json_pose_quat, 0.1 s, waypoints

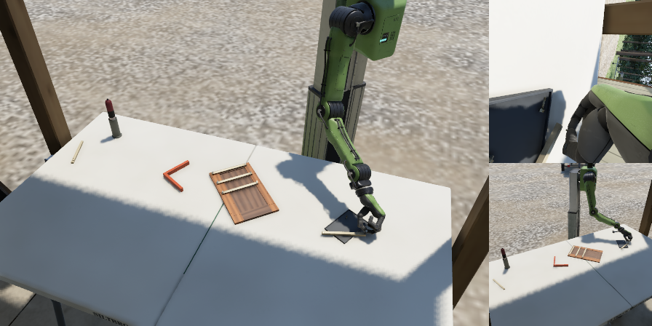R 566 -364 29, 43 -70 -57, 75 62 -20, 0, tips 17 39 106, 19 52 108, 6 44 68, -10 41 61. Base. Camera 1225 -1198 1197, -68 35 -65, 47 89 -1
{"arm": {"position": [0.566, -0.364, 0.029], "rotation": [0.375, 0.334, 0.820, -0.276], "gripper": 0.000, "thumb": [0.017, 0.039, 0.106], "index": [0.019, 0.052, 0.108], "middle": [0.006, 0.044, 0.068], "ring": [-0.010, 0.041, 0.061]}, "base": [0.000, 0.000, 0.000]}

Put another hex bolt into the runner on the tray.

{"arm": {"position": [0.565, -0.364, 0.023], "rotation": [0.377, 0.334, 0.819, -0.276], "thumb": [0.018, 0.041, 0.106], "index": [0.019, 0.050, 0.107], "middle": [0.006, 0.044, 0.069], "ring": [-0.010, 0.040, 0.061]}}
